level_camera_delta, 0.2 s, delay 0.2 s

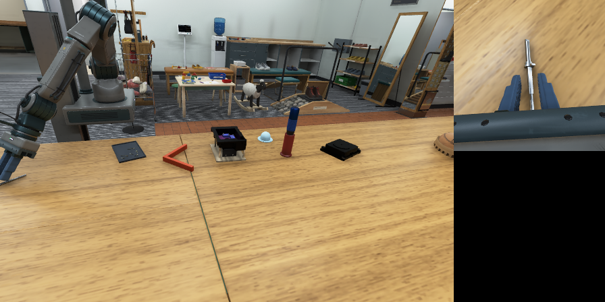R -636 423 574, -31 74 -59, -89 0 46, 23. Base. Camera 458, 3 47 88, 100 -6 0

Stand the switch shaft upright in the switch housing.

R497514497500500500503 B500500500
